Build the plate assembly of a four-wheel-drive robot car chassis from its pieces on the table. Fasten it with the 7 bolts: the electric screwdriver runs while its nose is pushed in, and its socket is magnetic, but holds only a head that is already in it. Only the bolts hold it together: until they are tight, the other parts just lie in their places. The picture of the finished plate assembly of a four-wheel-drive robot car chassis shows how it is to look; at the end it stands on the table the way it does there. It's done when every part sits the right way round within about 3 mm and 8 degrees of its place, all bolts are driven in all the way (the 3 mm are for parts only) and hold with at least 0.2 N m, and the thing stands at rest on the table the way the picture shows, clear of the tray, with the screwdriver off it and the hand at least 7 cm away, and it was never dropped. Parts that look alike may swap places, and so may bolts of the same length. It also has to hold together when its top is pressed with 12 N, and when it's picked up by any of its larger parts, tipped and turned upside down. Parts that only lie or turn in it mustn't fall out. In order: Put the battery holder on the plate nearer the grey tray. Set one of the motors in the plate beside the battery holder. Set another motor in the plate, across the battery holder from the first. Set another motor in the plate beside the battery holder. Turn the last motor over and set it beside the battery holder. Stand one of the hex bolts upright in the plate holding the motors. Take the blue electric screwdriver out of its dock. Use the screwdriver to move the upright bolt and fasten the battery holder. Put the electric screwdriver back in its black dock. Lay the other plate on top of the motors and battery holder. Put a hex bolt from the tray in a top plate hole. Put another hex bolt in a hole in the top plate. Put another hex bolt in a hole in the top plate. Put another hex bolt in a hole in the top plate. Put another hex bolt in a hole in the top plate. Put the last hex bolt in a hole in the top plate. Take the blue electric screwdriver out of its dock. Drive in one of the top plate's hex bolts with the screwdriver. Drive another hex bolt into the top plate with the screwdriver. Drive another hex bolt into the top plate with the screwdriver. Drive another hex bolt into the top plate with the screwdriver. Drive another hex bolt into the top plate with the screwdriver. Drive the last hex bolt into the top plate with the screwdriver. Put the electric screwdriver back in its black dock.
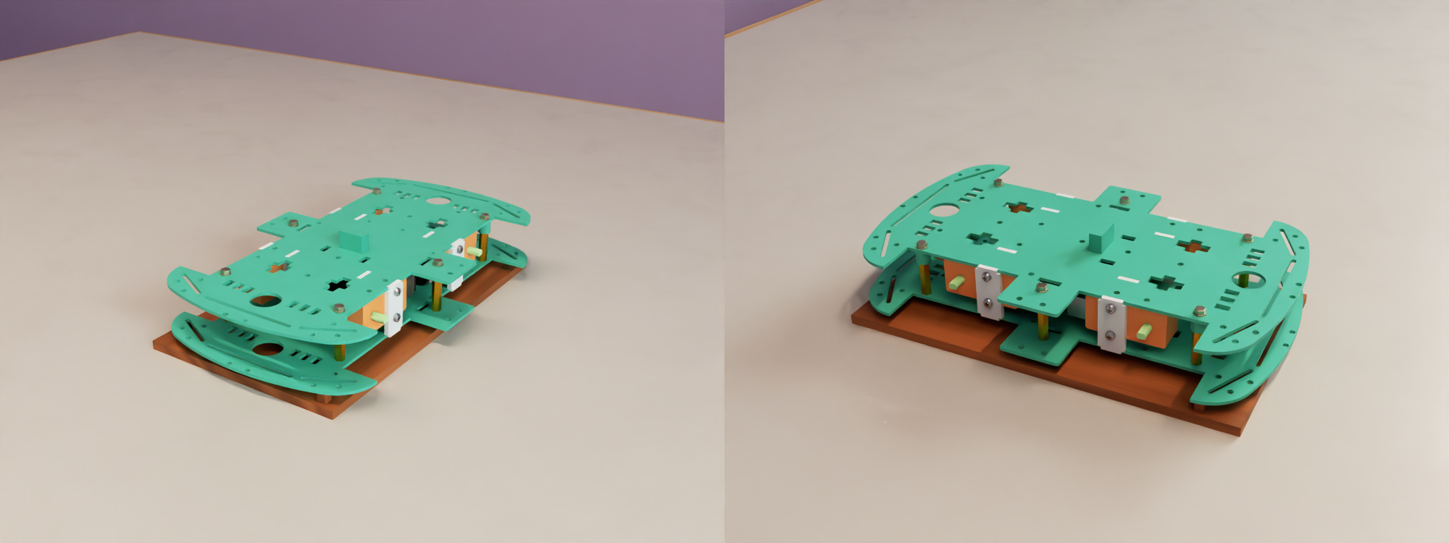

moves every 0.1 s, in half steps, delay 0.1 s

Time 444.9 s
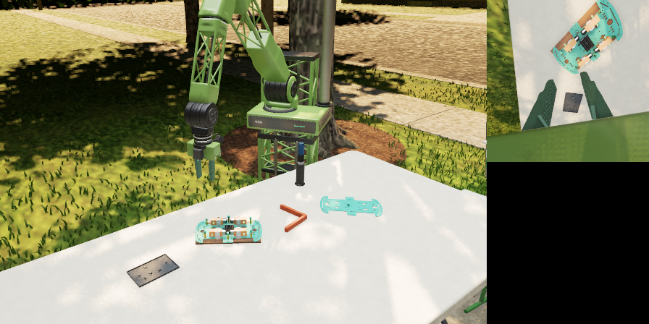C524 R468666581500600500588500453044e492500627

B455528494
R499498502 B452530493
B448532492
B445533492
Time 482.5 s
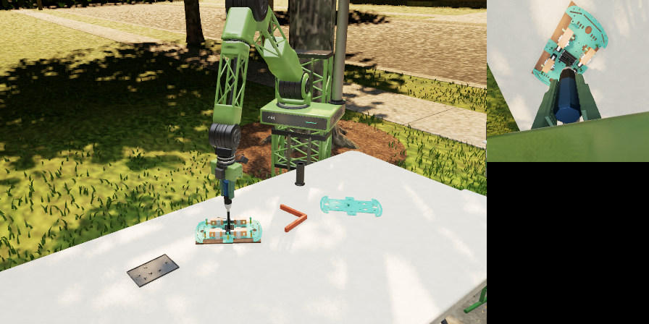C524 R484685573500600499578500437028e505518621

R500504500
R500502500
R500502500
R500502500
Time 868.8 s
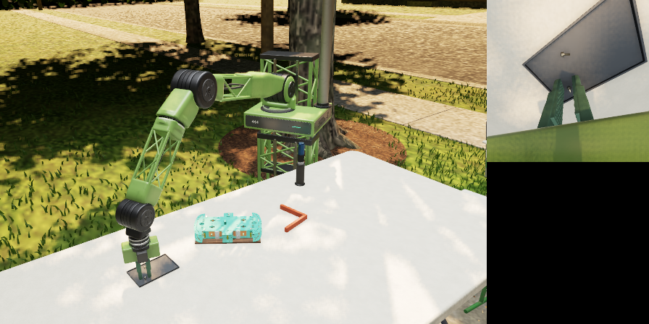C524 R417724513500600500594500534016e459583587

hold
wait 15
R500500500500500500489
hold
hold
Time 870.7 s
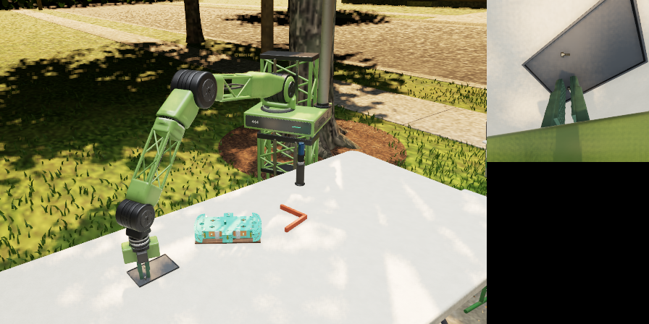C524 R417725513500600500594500534007e459583587

hold
hold
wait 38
R500494500
R500488500
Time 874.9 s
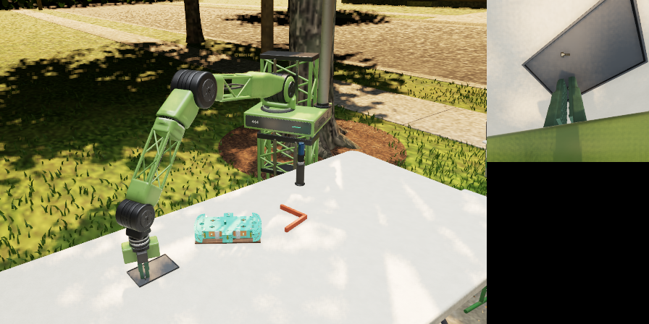C524 R417725513500600500594500534006e459583587

R505480504503498500500
R512474511506498502500
R524470521513500506500
R536470535522498509500
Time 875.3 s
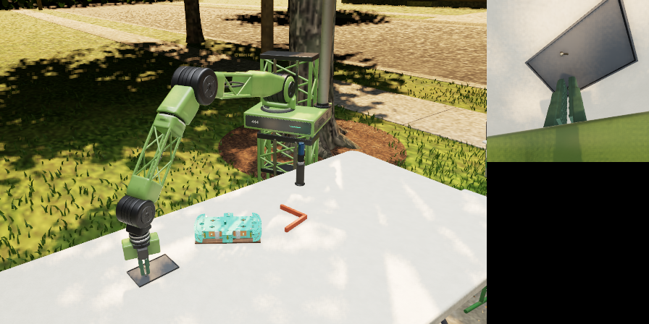C524 R419720515499600503594500534006e462577587

R553472546532498512500
R566474558538498515500
R572476561542496516500
R572474563544496517500
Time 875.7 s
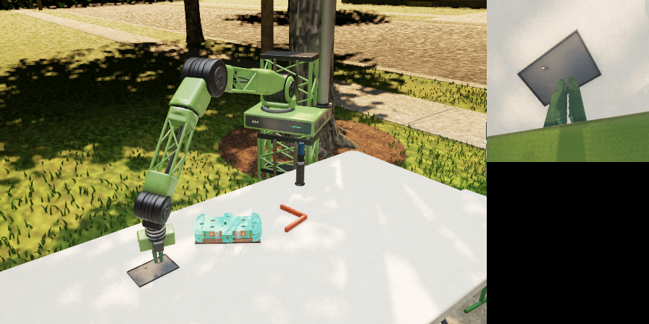C524 R431714525489596526593501536006e474571583

R574472565545498518500
R575470563545498518500
R576470562545498518500
R576470562545496518500
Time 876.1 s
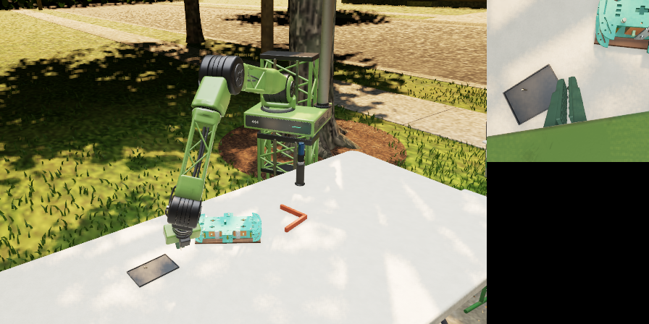C524 R447708539477581554592501538006e489570577

R576474562546496517500
R578482560546498517500
R577490557547498520500
R576494556545498518500
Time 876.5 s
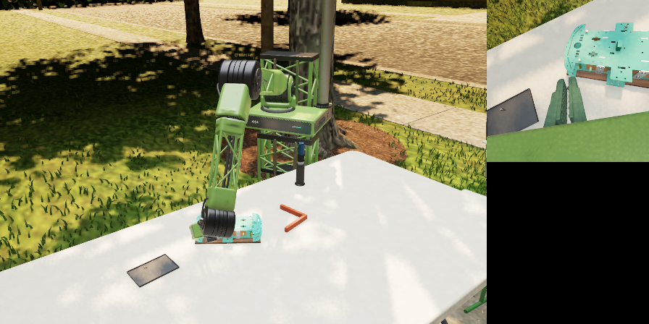C524 R464703552466555576591500540006e504577571

R570500551539498516500
R558502543533498513500
R542502531526500510500
R525502517516500506500
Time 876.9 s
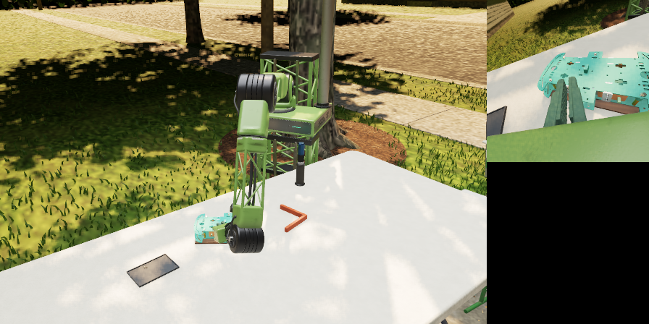C524 R478703563460529587591499542006e514586566

R512502508
hold
hold
hold
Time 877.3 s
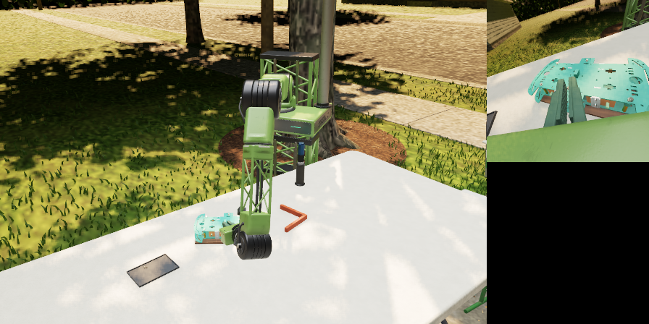C524 R481703564459524588591499542006e515588566

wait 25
R500502500
R502508501
R502512501
R503514500
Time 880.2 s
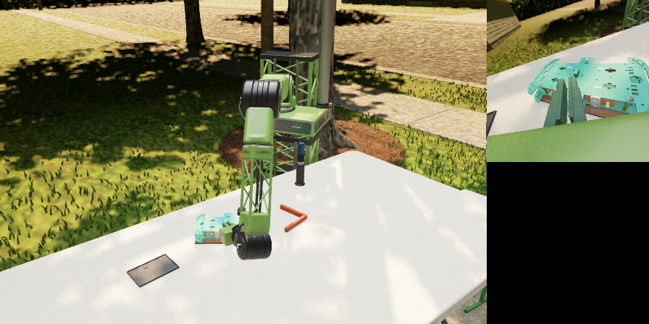C524 R481704564459524588591499542006e515589566

R502512501
R500510500
R500506500
R500506500
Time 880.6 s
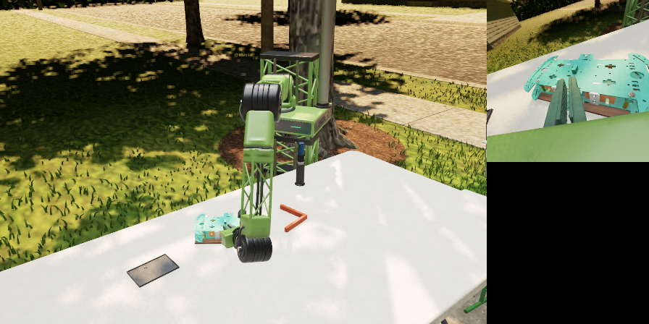C524 R481706564459524588591499542006e515591565

hold
R500504500
hold
hold
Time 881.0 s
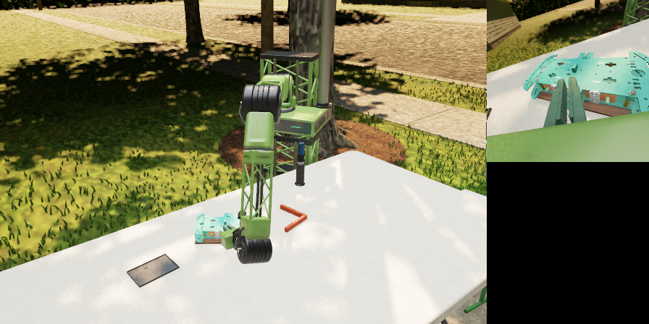C524 R481707564459524588591499542006e515592565

hold
hold
hold
hold
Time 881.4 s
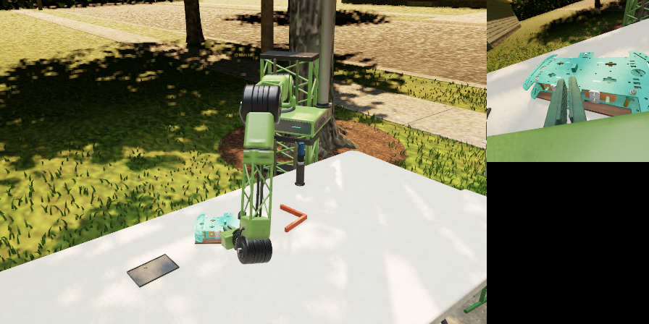C524 R481707564459524588591499542006e515592565

hold
hold
hold
hold
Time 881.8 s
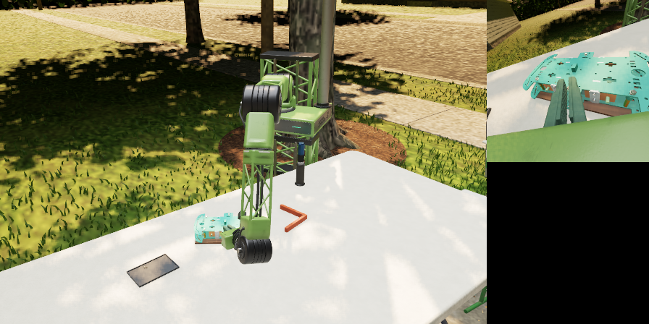C524 R481707564459524588591499542006e515592565

hold
hold
R500502500
R500504500
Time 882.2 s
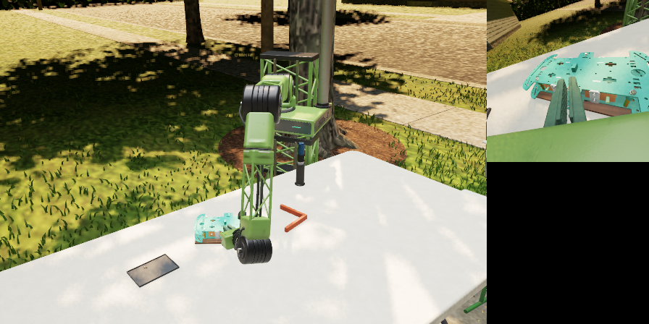C524 R481707564459524588591499542006e515592565

R500504500500500500515
R500502500500500500505
hold
hold
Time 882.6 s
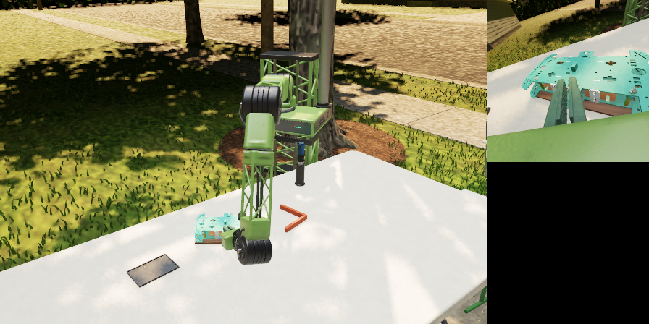C524 R481708564459524588591499542006e515592565

hold
hold
hold
hold
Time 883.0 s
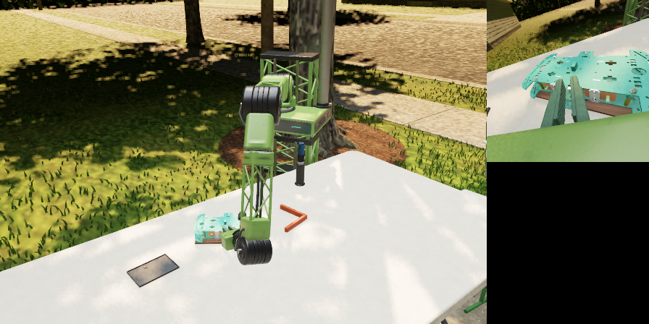C524 R481708564459524588591499542011e515592565

hold
hold
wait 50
R503500497
R504496493
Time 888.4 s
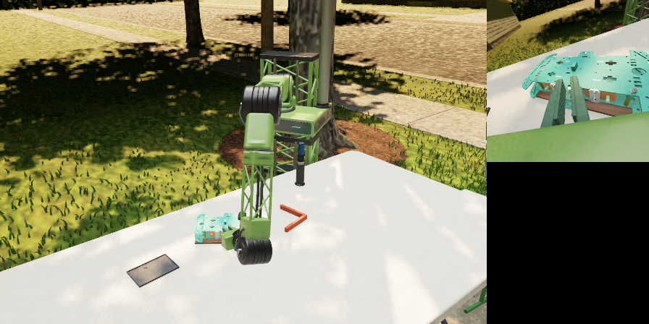C524 R481708564459524588591499542011e515593565

R505492486
R503486479500498497503
R491484474497492492500
R475484470491488486505
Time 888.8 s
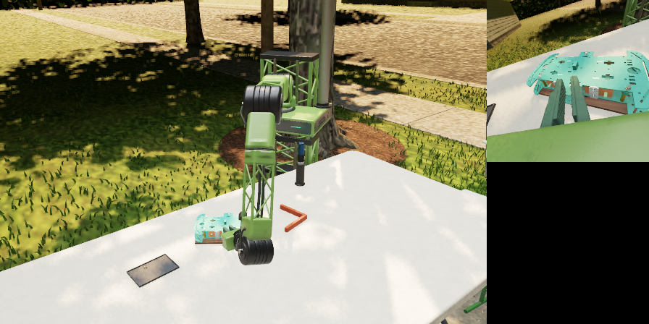C524 R481705560458526587590497544014e516591565

R455486469484482478500
R441488467481478470504
R431492466478474467500
R425498464475470465503
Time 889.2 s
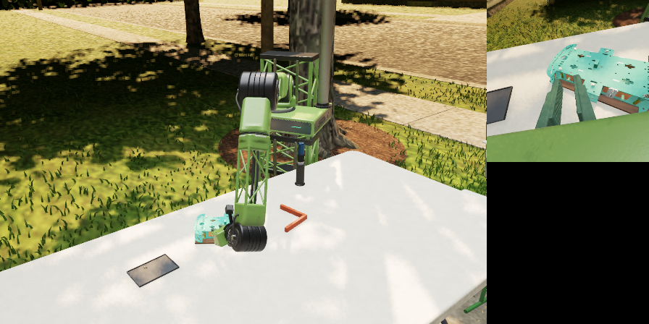C524 R471703553453543577581487557021e513582568

R425506464476470463500
R425514464476470463500
R428522461475470462500
R430524462475470462503
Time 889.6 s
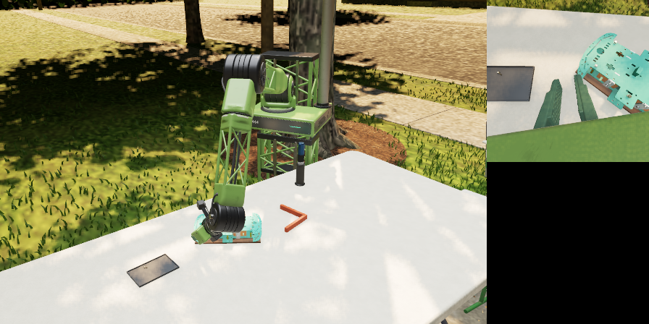C524 R452705544454571553558479578023e499567575

R431526461474470463500
R432528459474470463500
R435526462476470463500
R437524466476472463500
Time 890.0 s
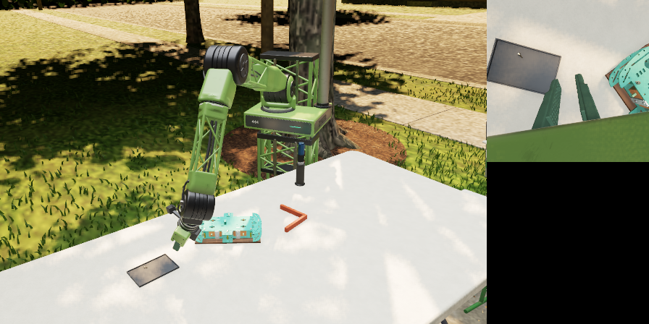C524 R437711536467590530533481593026e483562582

R441520467477474466500
R447518469478476470500
R453518472481478473500
R456518474483480474500
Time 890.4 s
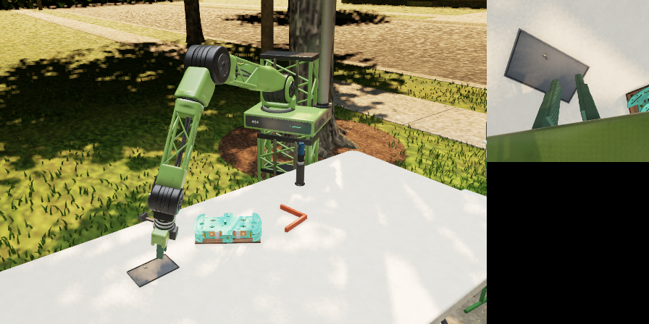C524 R427714530483598513513489599026e471563587

R462516477484484476500
R471514482487486481500
R481508486491490486500
R488502492494494492500
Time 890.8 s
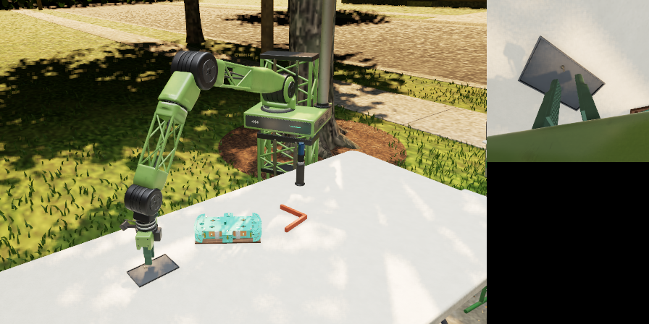C524 R419717525497600502500498600026e460568591

hold
R500502500500500497500
hold
hold
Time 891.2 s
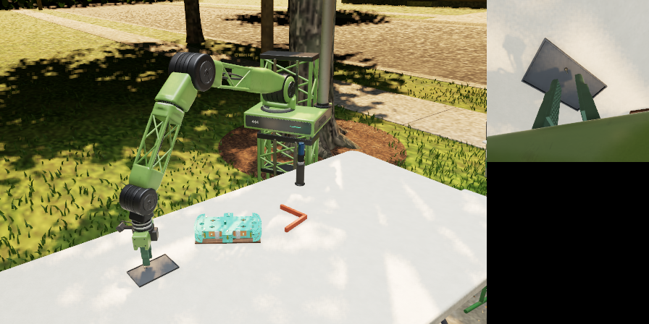C524 R417717525500600500498500600026e457569592

hold
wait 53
R500500500500500500495
R498504499
R496510499500500500488
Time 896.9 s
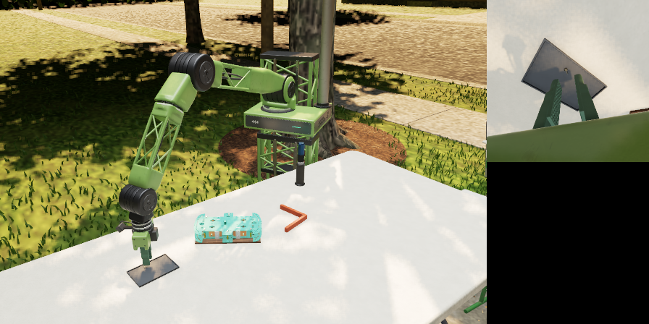C524 R418717525500600500498500600021e457569592

R494518500
R493522502
R494520500
R496516499
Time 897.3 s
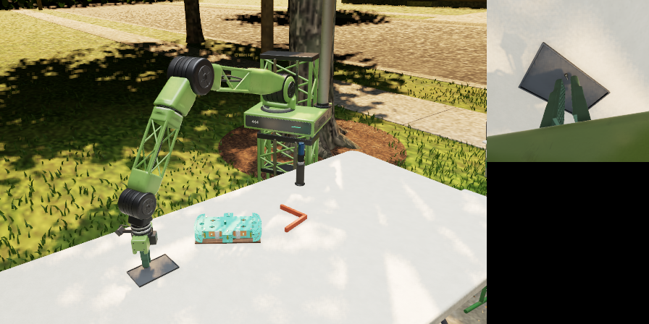C524 R416722525500600500498500600013e456574591

R498512499
R500512500500500500503
R502508501500500500503
R500504500500500500503
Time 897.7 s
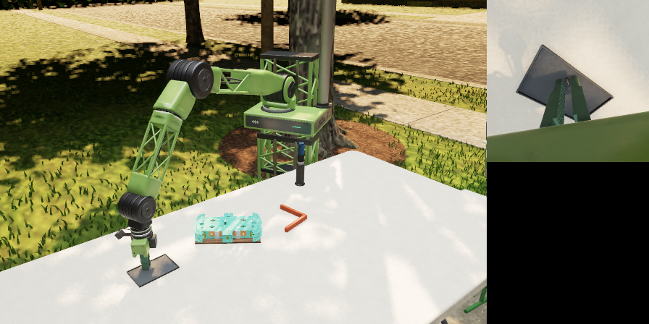C524 R416724525500600500498500600015e456576591

R500500500500500500496
hold
hold
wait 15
R500500500500500500489
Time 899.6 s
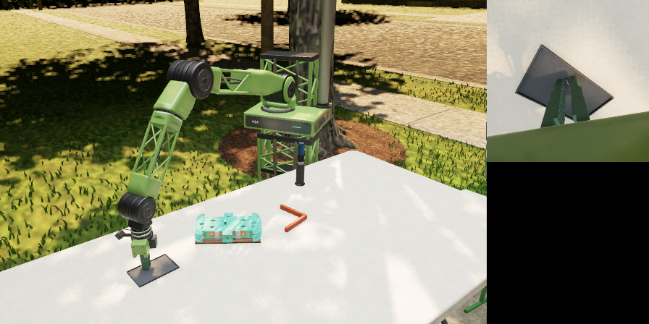C524 R416724525500600500498500600011e456576591

hold
hold
hold
hold
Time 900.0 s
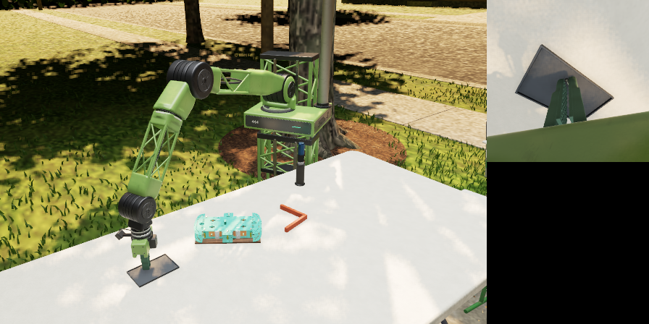C524 R416724525500600500498500600006e456576591

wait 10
R502500501
R504500501
R510500501
R516502500
R516500500
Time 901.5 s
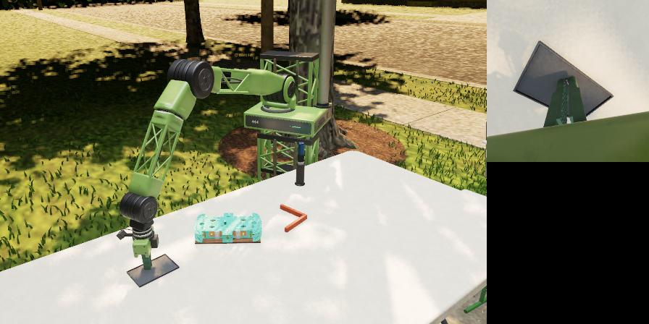C524 R418724525500600500498500600006e457575590

R511500499
hold
R503500500500500500514
R500500500500500500505
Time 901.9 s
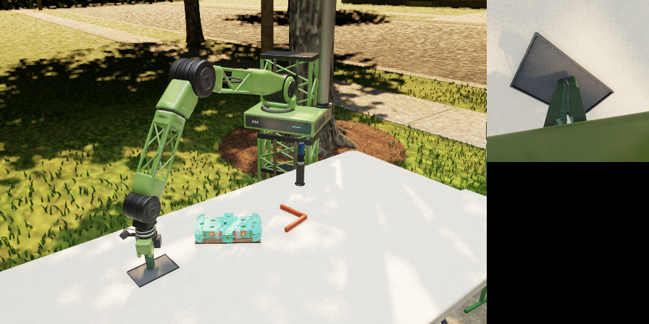C524 R420725525500600500498500600012e458574590

R500500500
hold
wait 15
R497500500
R494500500
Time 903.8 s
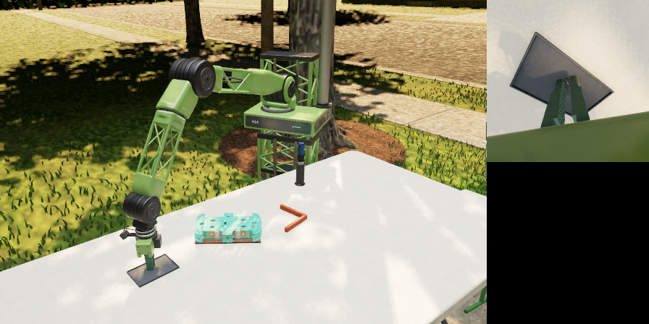C524 R420724525500600500498500600011e458574590

R490500499
R484500500
R484500500
R487500499
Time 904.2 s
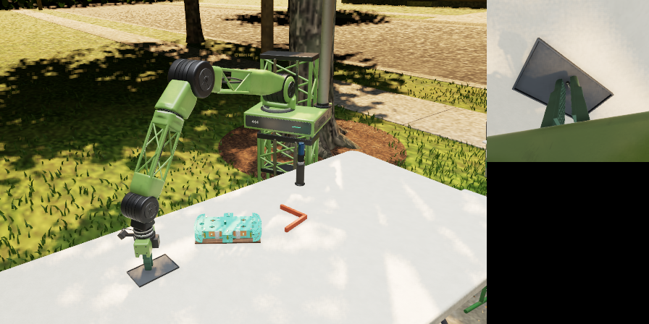C524 R417724525500600500498500600011e456575591

hold
hold
hold
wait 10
R500500500500500500489
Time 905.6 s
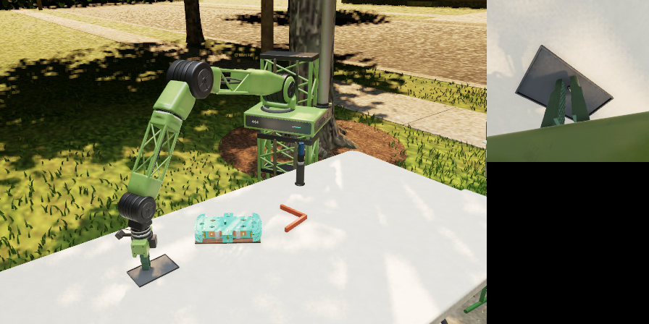C524 R416724525500600500498500600011e456576591

hold
hold
hold
hold
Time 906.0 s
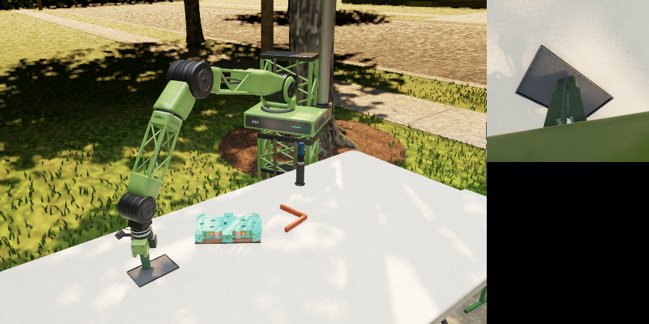C524 R416724525500600500498500600006e456576591

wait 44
R500498500
R500492500
R500482503502500501500
R503476505502502504500
R509472511506506508500
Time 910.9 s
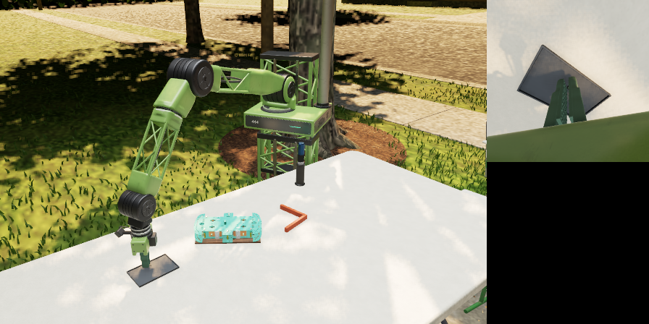C524 R416721525499600501499499600006e457572591

R515472519509508514500
R523476528514512518500
R528482538517514523500
R531482541519516527500
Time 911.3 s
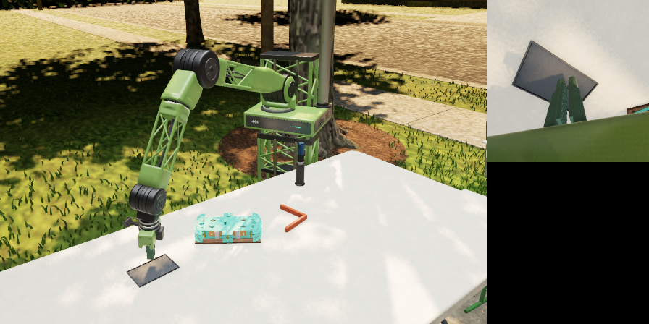C524 R421716531487599511508490599006e464565590

R534482543517518529500
R536482547518518531500
R537478549519518533500
R539474550519518538500
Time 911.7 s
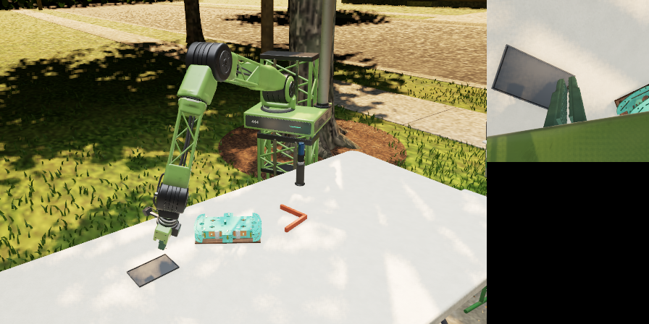C524 R429712541468591526525482595006e476560586

R542474553520518541500
R545474555518520543500
R546472557517520544500
R548472558517518547500
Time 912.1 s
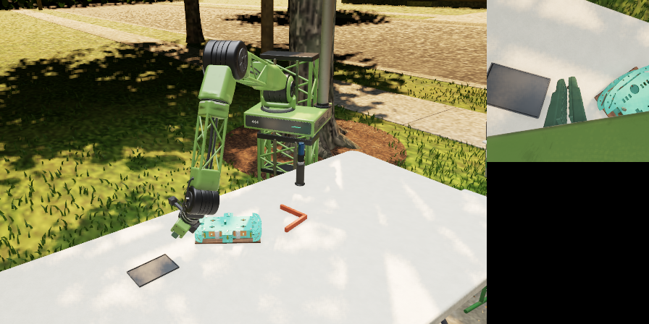C524 R438706553447573542544482588006e490559581

R550472558516516549500
R552474556515514550500
R552476556513512552500
R547482549513510546500
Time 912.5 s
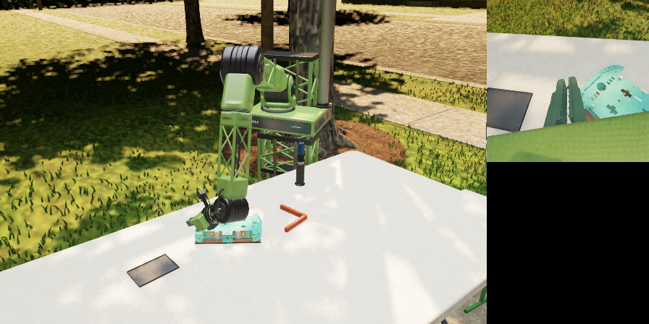C524 R449700566430546555558493581006e504564574

R544486541510510540500
R533488532508508531500
R523492520506504521500
R511496512
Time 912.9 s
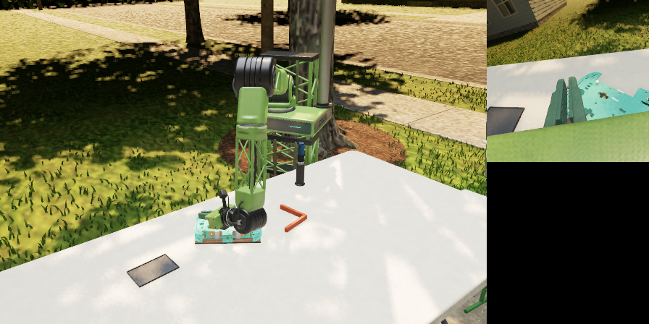C524 R457698572424526560563503578006e511572571

hold
hold
hold
hold
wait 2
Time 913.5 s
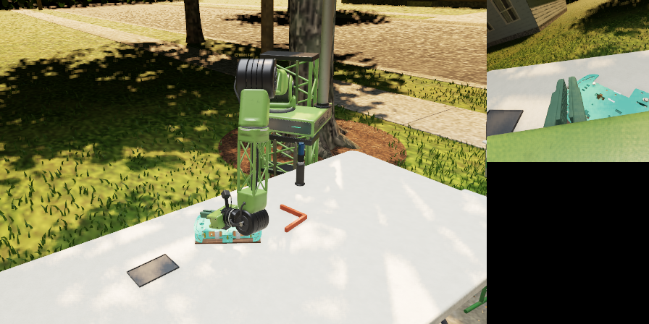C524 R457697573424525561563503578006e512572570

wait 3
B498501500
B491506503
B478513507
B465519511
B456525513
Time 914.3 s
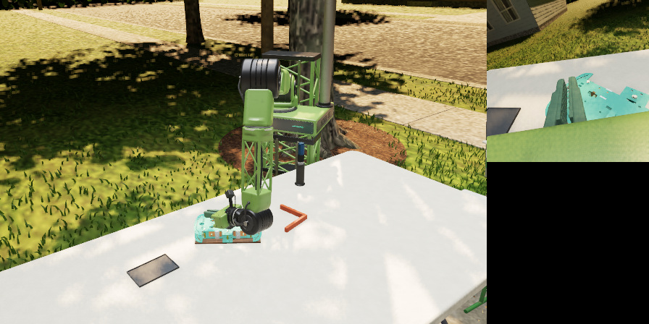C524 R466698576424525560562503578006e523572575

B453527514
B455526514
B462523512
B473518509
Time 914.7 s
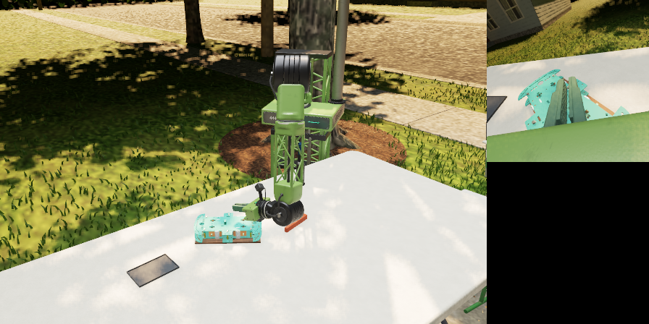C524 R493697586421525556558503581006e549572587

B486510505
hold
R497502500
hold
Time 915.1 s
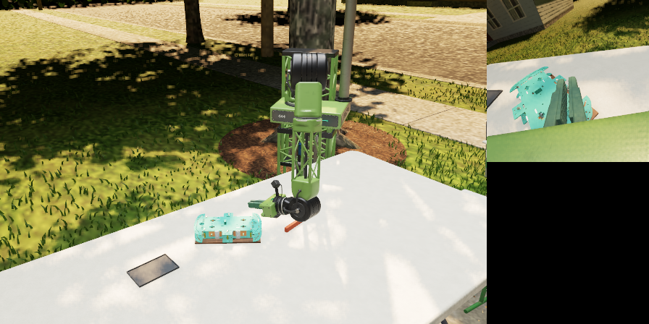C524 R501697588420525555557503582006e555572589

hold
hold
hold
hold
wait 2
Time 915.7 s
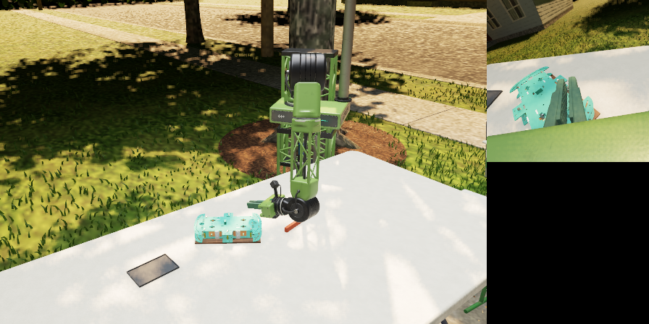C524 R500697588420525555558503582006e555572589

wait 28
R500504500
R500510500
R500516500
R501520498
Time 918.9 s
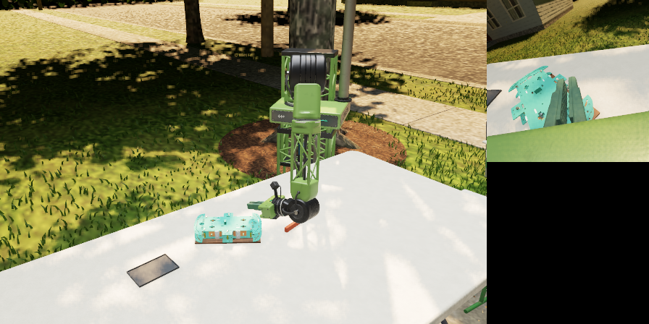C524 R500699588420525555558503582006e555574589

R503522500
R502524501
R500522500
R500518500
